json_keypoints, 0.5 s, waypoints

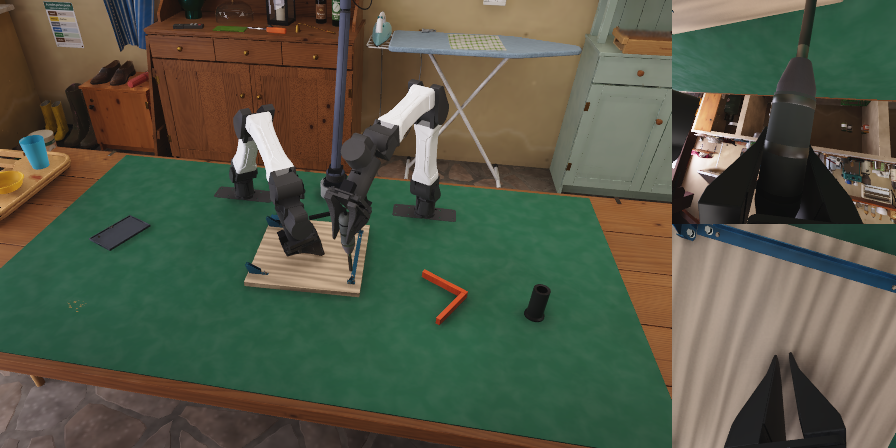R 347 23 29, -14 22 -96, 86 50 -1, 12. L 482 106 187, 71 -30 -64, 38 92 0, 35. Camera 1441 267 916, -80 -15 -58, -18 98 0
{"right": {"points": [363.8, -3.7, 144.4, 332.5, 14.6, 28.8, 360.5, 30.9, 28.4]}, "left": {"points": [396.7, 141.1, 263.3, 492.8, 130.9, 187.0, 471.7, 80.3, 186.9]}}

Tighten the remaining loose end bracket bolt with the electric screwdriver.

{"right": {"points": [351.2, 2.6, 181.9, 316.2, 31.2, 69.5, 344.4, 47.7, 69.7]}, "left": {"points": [408.1, 145.2, 251.6, 498.7, 130.3, 171.1, 480.8, 89.2, 171.1]}}
